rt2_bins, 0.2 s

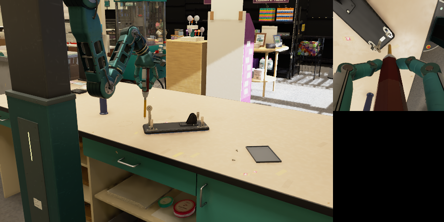R 401 -3 219, 0 5 -100, -90 43 2, 24, tips 0 -20 151, 20 12 151, -15 9 151. Base. Camera -717 -969 543, 76 58 -28, 60 -80 -1

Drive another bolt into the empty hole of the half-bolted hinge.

0 126 126 111 122 127 134 240 128 128 128 128 128 127 128 128 128 128 128 128
